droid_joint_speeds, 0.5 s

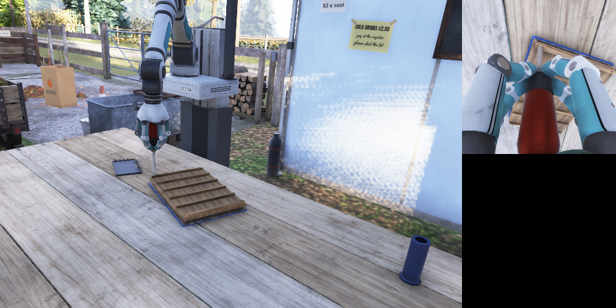R joints -38 44 89 -1 47 -87, 533 366 910, 1 -1 -100, -59 81 -1, 21, tips 0 -19 145, 18 -6 145, 11 15 145, -10 14 145, -17 -6 146. Torso joints 716. Base. Camera 1209 1268 1293, -73 -59 -34, -65 76 5

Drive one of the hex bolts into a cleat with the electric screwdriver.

[0.00, 0.00, 0.00, 0.00, 0.00, 0.00, 0.96, 0.000, 0.000, 0.000, 0.000, 0.000, 0.000, 0.000, 0.000, 0.000, 0.000, 0.000, 0.000, 0.000, 0.000, 0.000, 0.000, 0.000, 0.000, 0.000]
